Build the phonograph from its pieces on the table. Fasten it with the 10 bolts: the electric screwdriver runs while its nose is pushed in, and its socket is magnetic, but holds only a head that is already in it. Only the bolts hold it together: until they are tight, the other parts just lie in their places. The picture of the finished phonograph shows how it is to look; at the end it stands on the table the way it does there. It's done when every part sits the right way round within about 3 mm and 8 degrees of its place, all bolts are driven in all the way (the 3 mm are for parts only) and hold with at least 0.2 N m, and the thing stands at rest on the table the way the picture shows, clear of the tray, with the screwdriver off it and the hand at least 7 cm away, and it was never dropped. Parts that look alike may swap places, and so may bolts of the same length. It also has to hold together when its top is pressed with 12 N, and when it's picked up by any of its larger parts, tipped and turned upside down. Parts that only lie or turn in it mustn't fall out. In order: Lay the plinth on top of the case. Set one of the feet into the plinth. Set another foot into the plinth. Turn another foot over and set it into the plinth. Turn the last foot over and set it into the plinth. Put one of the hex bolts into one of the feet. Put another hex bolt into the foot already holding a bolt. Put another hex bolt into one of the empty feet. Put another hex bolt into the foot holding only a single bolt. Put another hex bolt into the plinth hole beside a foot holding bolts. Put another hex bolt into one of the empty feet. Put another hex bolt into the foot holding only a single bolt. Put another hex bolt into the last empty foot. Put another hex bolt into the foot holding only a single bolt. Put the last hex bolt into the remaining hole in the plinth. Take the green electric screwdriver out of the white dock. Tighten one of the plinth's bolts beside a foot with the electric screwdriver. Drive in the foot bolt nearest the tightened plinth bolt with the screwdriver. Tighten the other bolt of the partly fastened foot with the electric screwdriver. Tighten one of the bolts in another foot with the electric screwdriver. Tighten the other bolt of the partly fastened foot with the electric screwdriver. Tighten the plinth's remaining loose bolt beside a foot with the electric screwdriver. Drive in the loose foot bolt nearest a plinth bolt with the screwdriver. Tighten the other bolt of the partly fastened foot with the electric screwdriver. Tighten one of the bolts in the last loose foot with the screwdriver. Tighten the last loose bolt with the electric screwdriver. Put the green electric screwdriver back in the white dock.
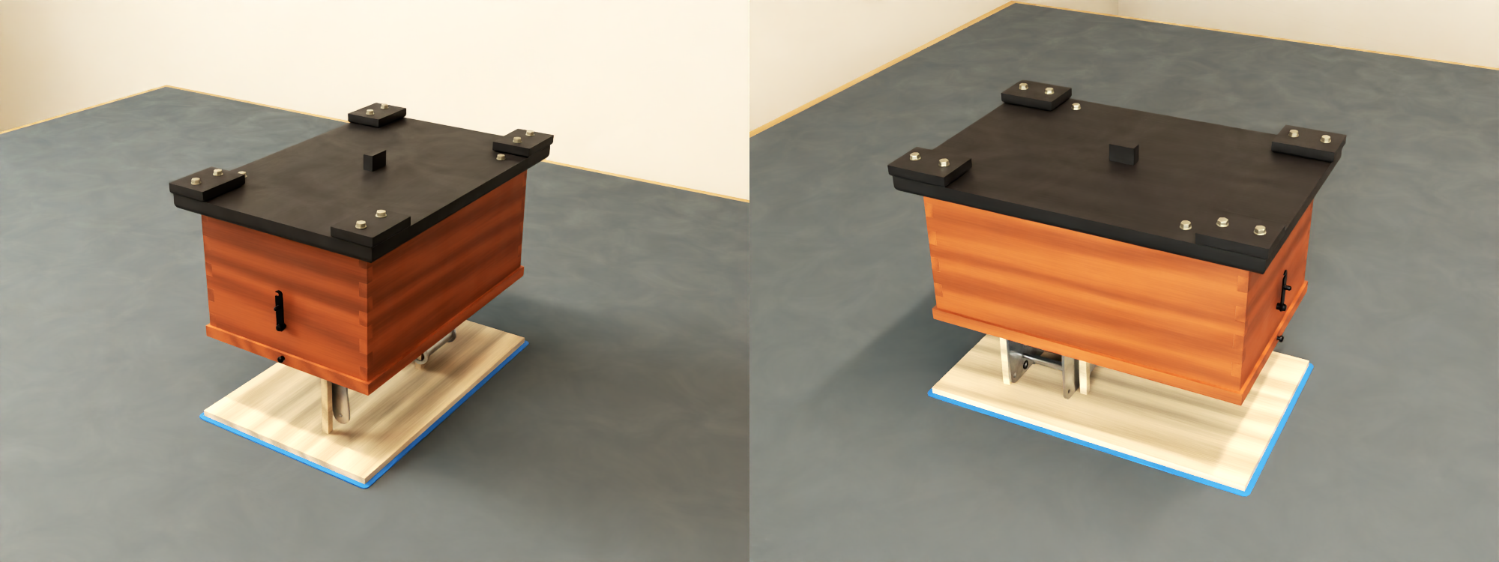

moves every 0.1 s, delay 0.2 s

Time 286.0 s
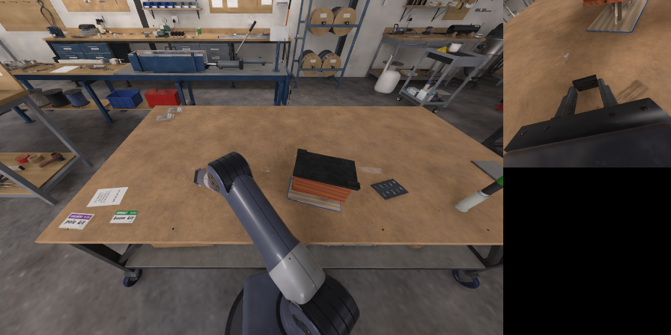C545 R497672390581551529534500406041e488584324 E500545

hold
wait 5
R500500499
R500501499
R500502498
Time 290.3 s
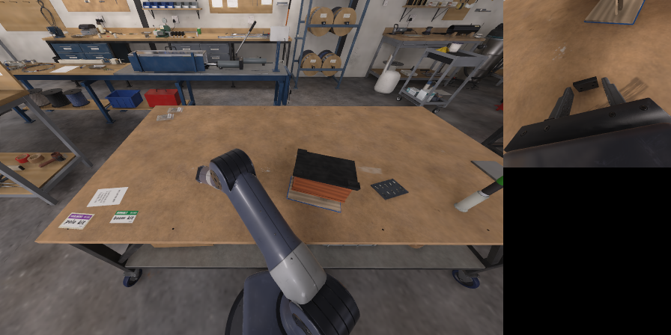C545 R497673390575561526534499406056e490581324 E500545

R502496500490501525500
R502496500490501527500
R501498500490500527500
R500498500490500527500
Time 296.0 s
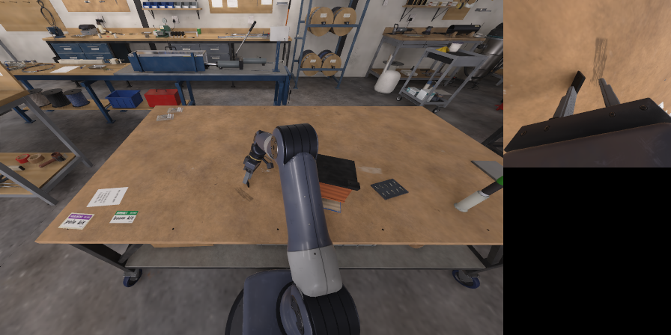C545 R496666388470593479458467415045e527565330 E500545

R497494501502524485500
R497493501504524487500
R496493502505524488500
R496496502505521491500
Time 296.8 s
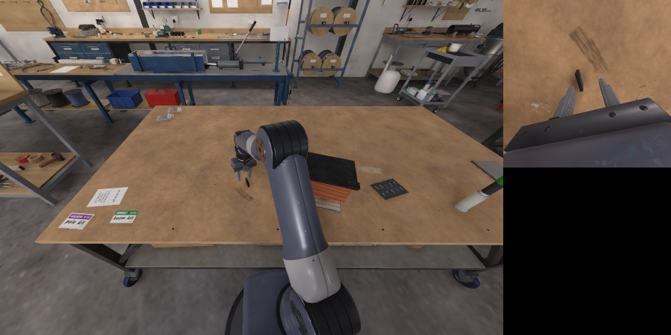C545 R493663389499600498408498461045e518559323 E500545

R501506499
hold
R501501499
hold
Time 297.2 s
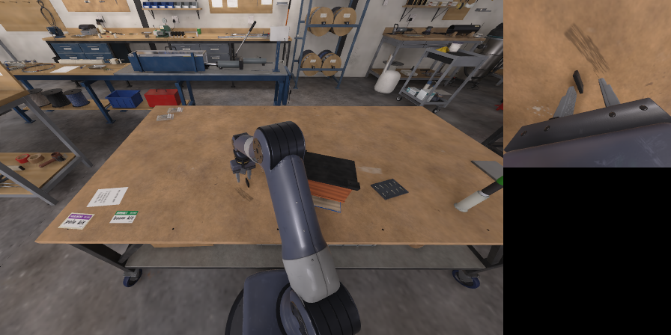C545 R493666389500600499406500466045e516560323 E500545

hold
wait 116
R501498499501500500511
R501496499
R501494499500497501500
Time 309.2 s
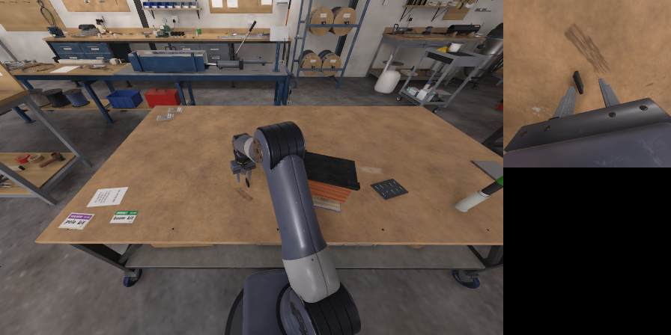C545 R493667389500600500406500466046e516560323 E500545

R501494499499493502500
R502493499499488502500
R504494499499482503500
R504495499498476505500
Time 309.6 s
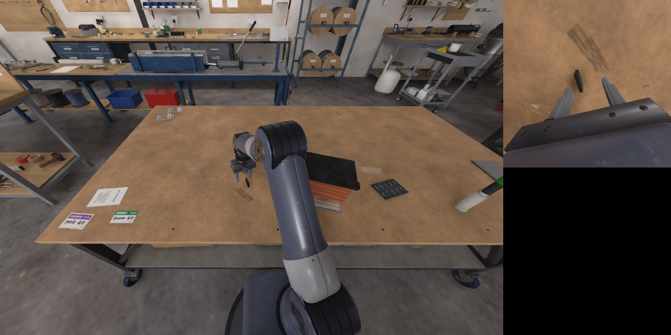C545 R493665389498600499409498459056e517559323 E500545

R504498499498473506500
R504499499500472506500
R504500499501471507500
R504499499501471508500
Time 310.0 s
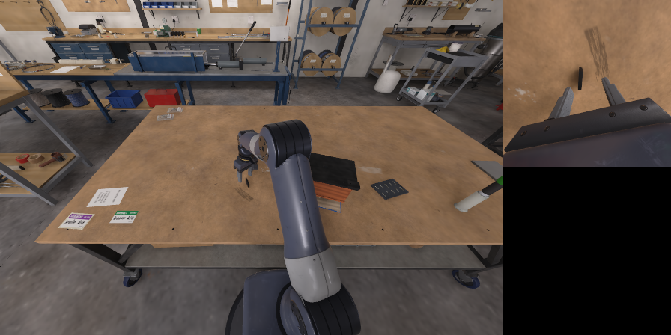C545 R495663389492600495431491428056e520559323 E500545

R505499500502471508500
R504499500503471508500
R504499500503471508500
R504498500504471509500
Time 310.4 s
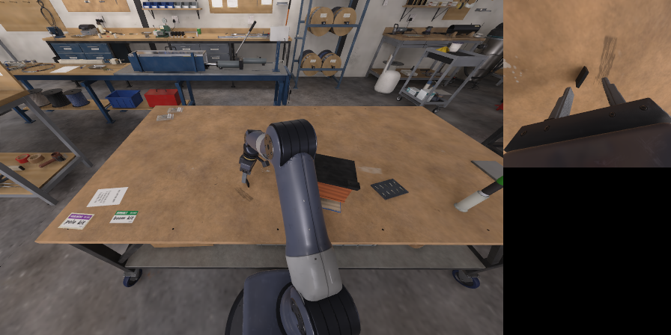C545 R496663389483598492470487406056e523559324 E500545

R504499501505472509500
R503501501504476511500
R502506500502480515500
R503510499499485518500
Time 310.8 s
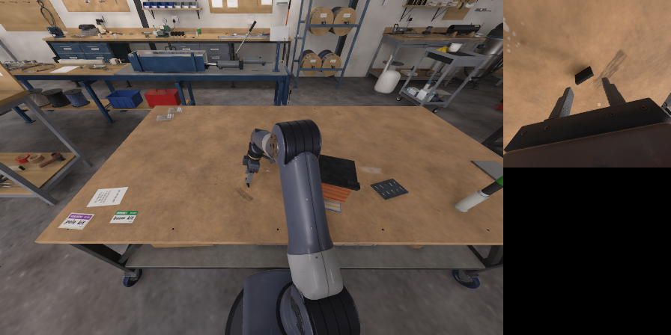C545 R497663390473596489513493401056e526560326 E500545

R504512500497491521500
R504512501495495522500
R505510502495498520500
R505507501495500516500
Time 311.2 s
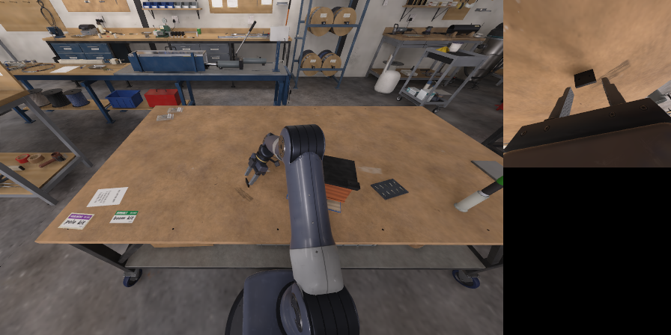C545 R499668390450584481533498406056e532567332 E500545

R504504500497501511500
R503502500498501506500
hold
hold
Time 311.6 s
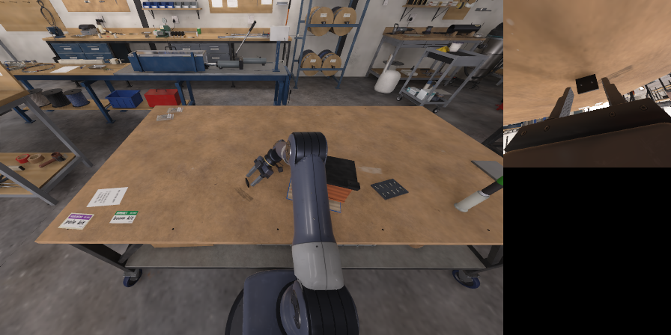C545 R500671391434571476534500406056e539576338 E500545

hold
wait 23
R499501499501500500500
R496504498
R495505498
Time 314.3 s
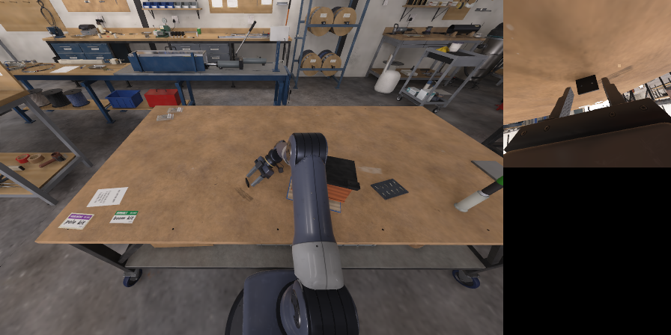C545 R500671391433570476534500406056e540577339 E500545

R496505498
R497503499
hold
hold
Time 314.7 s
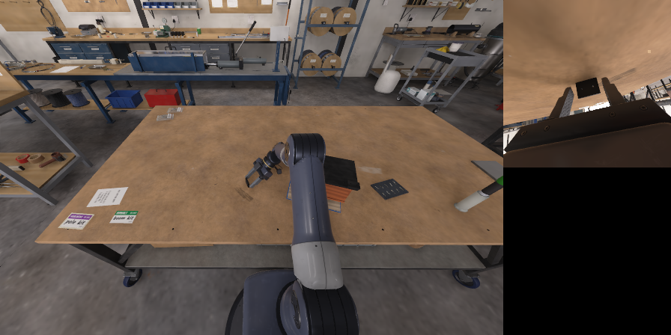C545 R498673390433570476534500406056e539578339 E500545

R500499499501500500460
R500499499501500500460
R501499499500500500460
R501499499500500500460
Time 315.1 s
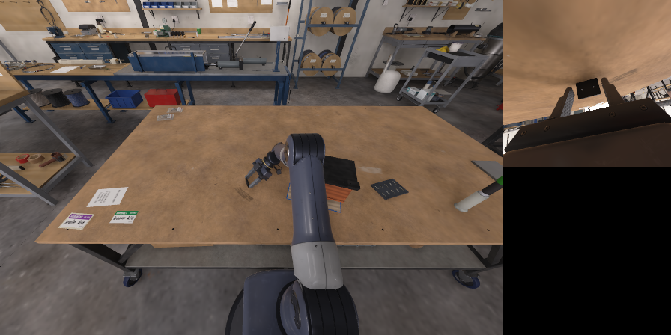C545 R498674390433570477534501406049e538578339 E500545

R500500499500500500490
R500499499500500500490
R500499499500500500490
hold
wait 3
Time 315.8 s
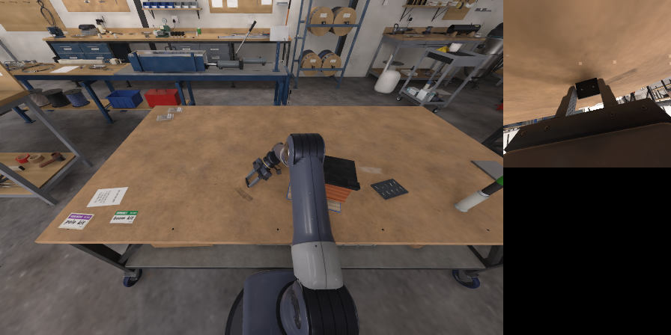C545 R498674390433570476534501406042e538578339 E500545

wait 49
R501497500
R501493500
R501486500
R500480499
R500471499
R500463499
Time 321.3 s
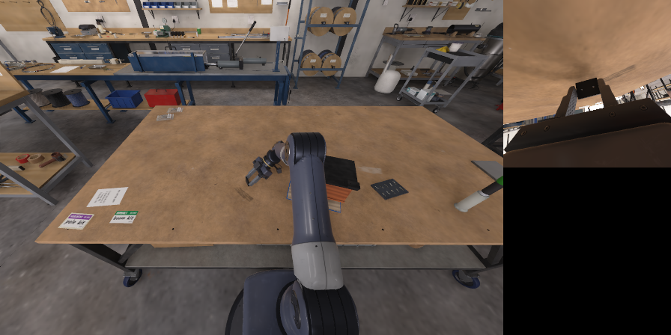C545 R498670391433570476534501406042e538576338 E500545

R501456499
R502452500
R501450500
R499449500
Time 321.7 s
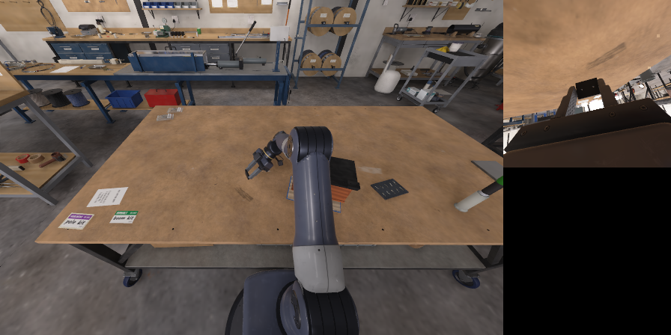C545 R498655390433571477534501406042e538567333 E500545

R499450499
R499449499
R500455498
R501463498
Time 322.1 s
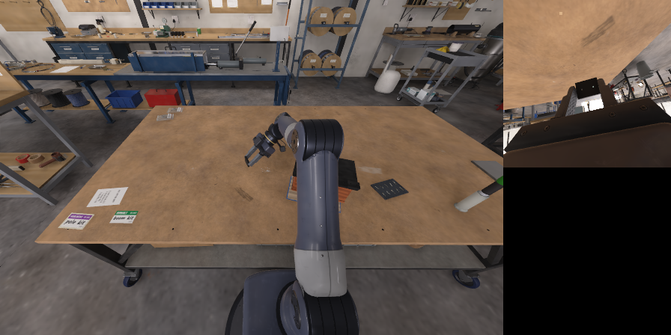C545 R498633391433571477534501406042e538559326 E500545

R501474498
R501483498
R500492498
hold
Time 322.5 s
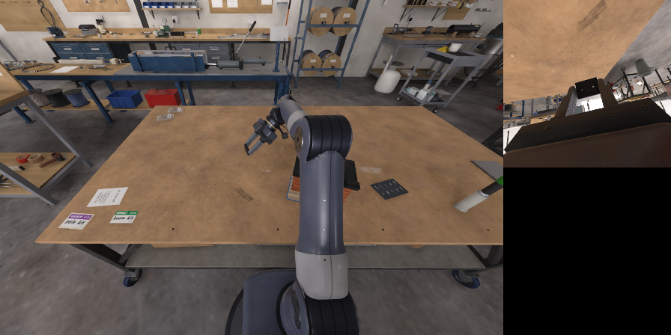C545 R498617390433571476534501406042e538555322 E500545

R501499499
R501499499
hold
hold
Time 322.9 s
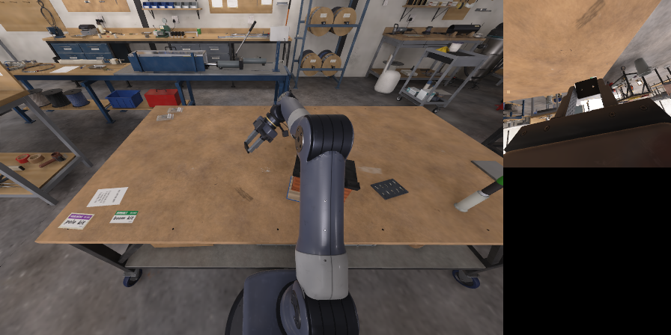C545 R498615390433571476534500406042e538554321 E500545

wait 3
B500497500
B500489500
B500477500
B500465500
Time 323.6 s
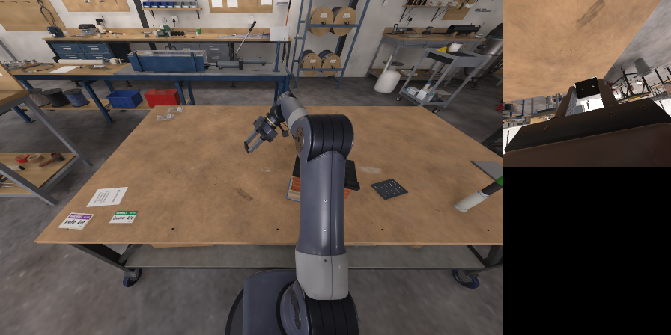C545 R499615390433571476534500406042e539554321 E500545

B500455500
B500447500
B499441500
B499437500
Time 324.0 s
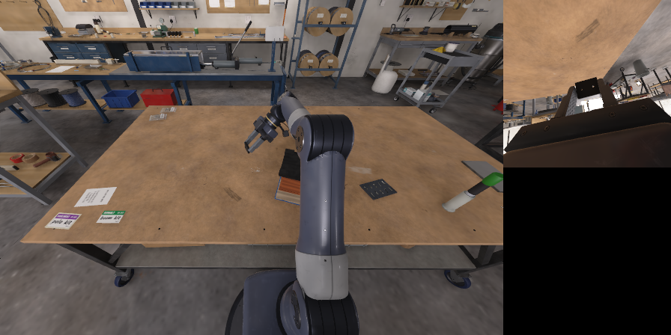C546 R498613389434571475536500407042e537552321 E500545

B500437500
B500438501
B500441501
B500448500
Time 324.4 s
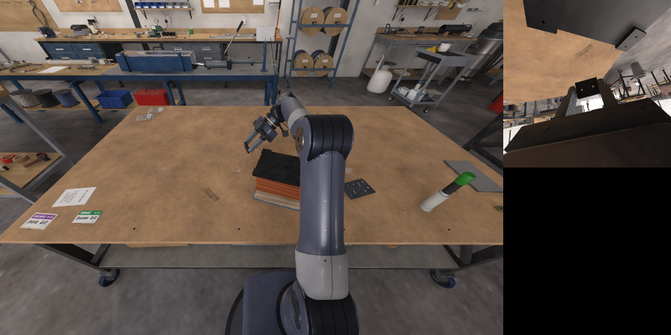C545 R499611390434571475536501407042e538551322 E500545

B500458500
B500468500
B500479500
B500491500
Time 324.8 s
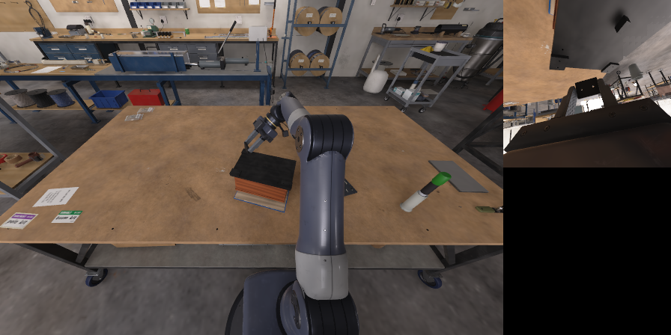C546 R494615387433570475536501407042e534555319 E500545

hold
hold
hold
hold
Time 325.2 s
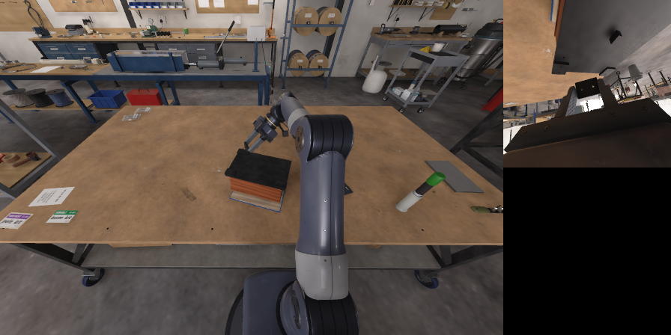C545 R495610392433571476534501406042e536549323 E500545

hold
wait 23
R503499498502500498500
R506499497503499495500
R509498495505499490500
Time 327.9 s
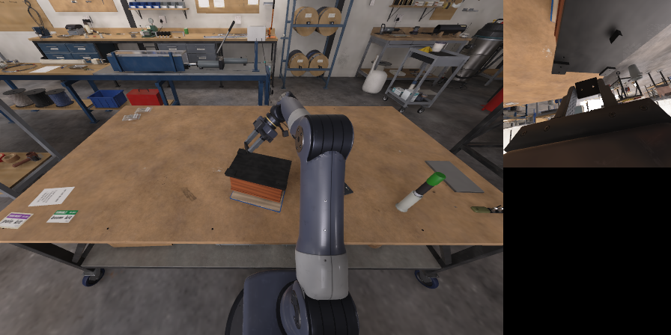C546 R494611393434571475537501407042e536551325 E500545

R514498493508499486500
R520498492512498482500
R527498492514497478500
R531497492515497477500
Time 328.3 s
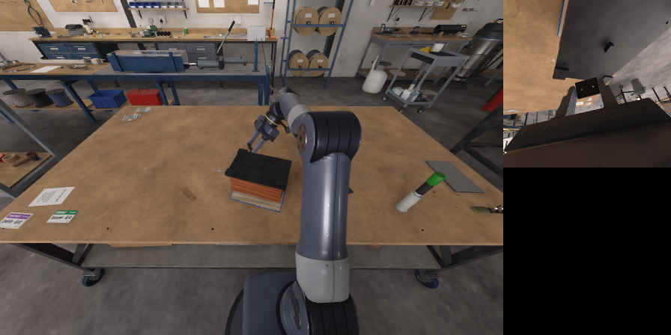C546 R499611391448583482539504408042e535546320 E500545

R533497493516496477500
R534497495516495476500
R534498497516493477500
R533498498516492478500
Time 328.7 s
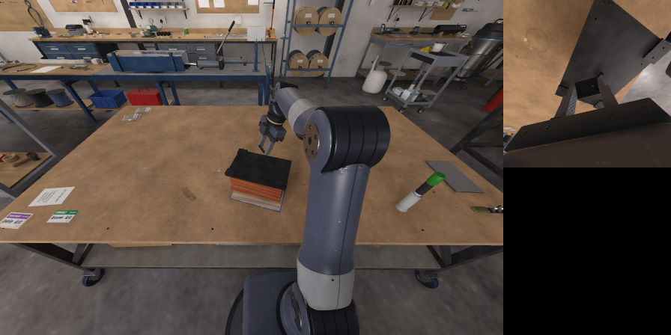C545 R512611388479598502546511412042e534537306 E500545

R532498498516490478500
R527497498516488479500
R523497498516486480500
R517498498514484482500
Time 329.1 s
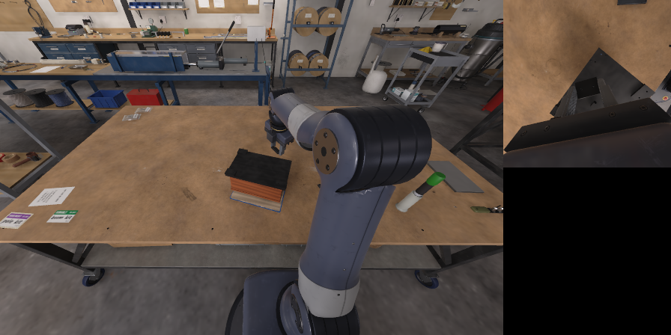C545 R526610388510596525562514423042e533531294 E500545

R512500498513482483500
R505503496512481484500
R499505495511481486500
R496509494508482489500
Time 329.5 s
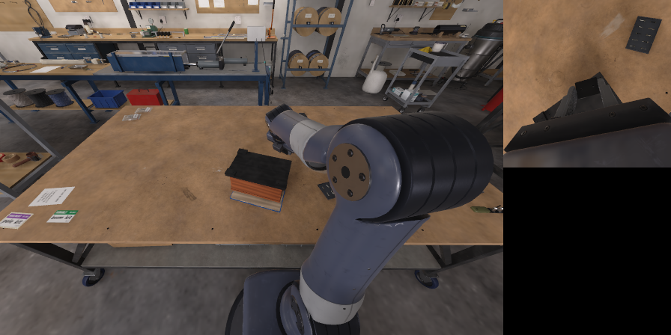C545 R533610387525583550582509444042e534528283 E500545

R495513494505485493500
R495514495503490496500
R496513497501494498500
R498510498
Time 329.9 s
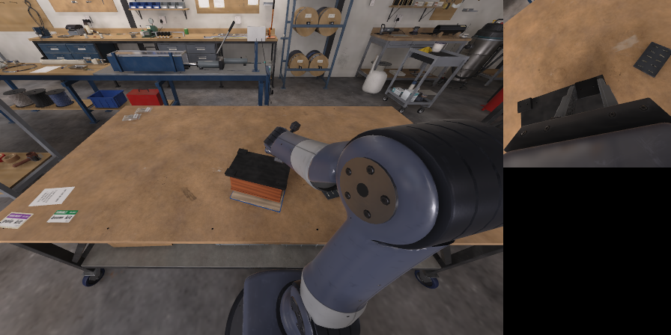C545 R531615385522573564594501467042e535527277 E500545

R500506499
hold
hold
hold
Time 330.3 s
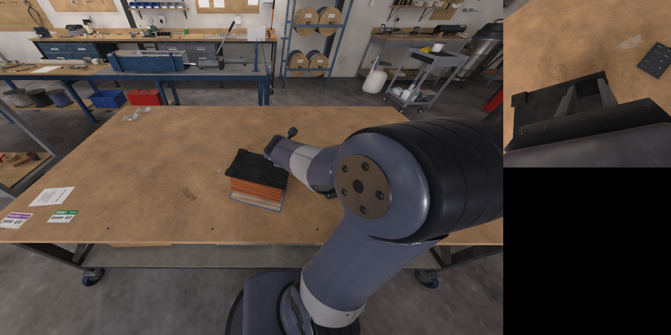C545 R530618385521573566595500470042e534527278 E500545

R501500500
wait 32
R501500500
R503501501
R504502502
R504503502
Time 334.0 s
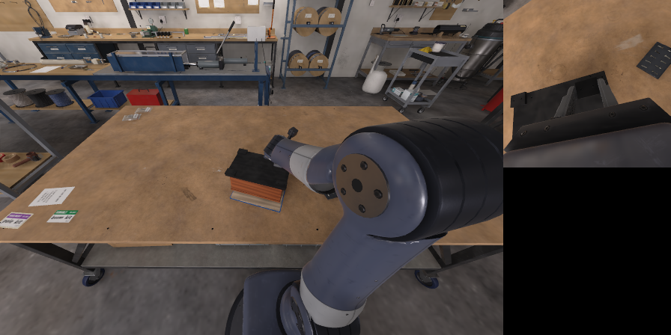C545 R530619385521573565595500470042e534527279 E500545

R504503502
R505503501
R505503502
R504503502
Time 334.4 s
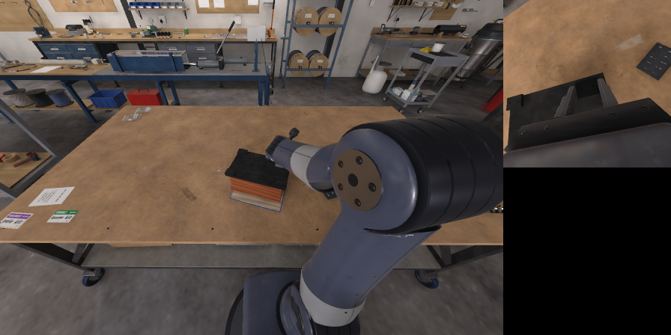C545 R532620386521573565595500470042e534528280 E500545

R504502502
R504502502499500500500
R505503502
R505503502
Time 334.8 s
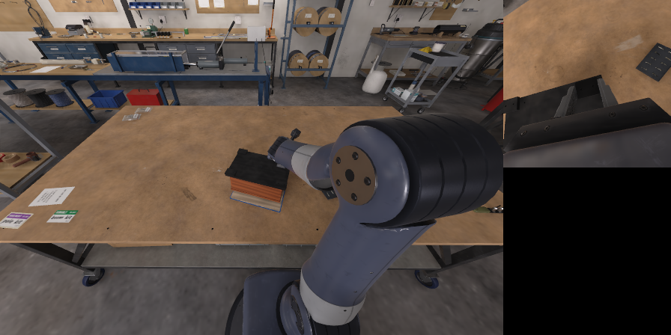C545 R534621387521573565595500470042e535528282 E500545

R504503502
R504502502
R504502501
R504502501
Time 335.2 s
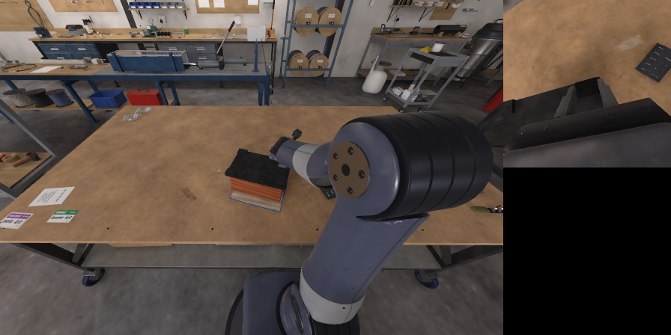C545 R535623388521573565595500470042e535528284 E500545

R504503502499500500500
R505503502
R504503502
R502503501
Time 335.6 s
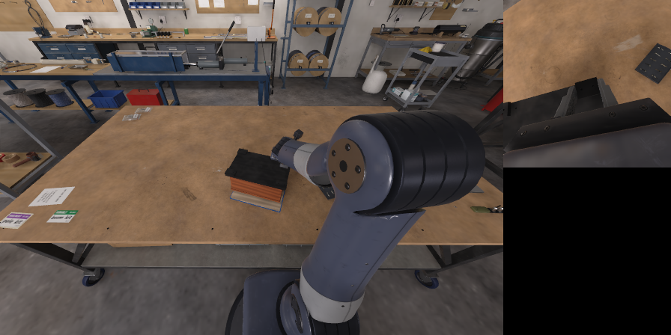C545 R537624389521574564595499470042e535529285 E500545

R501503500
R501503499
R500503499
R500504499
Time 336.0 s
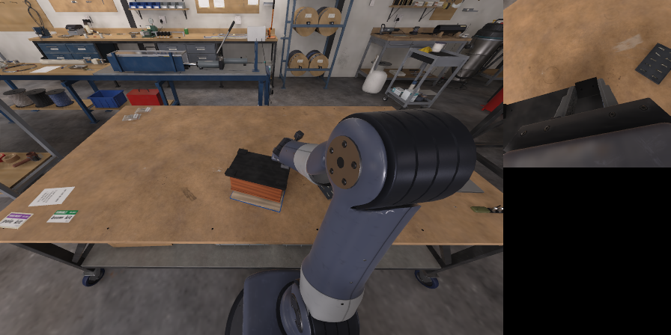C545 R538626389521574564595499470042e535529286 E500545

R501504500
R501500500
hold
hold
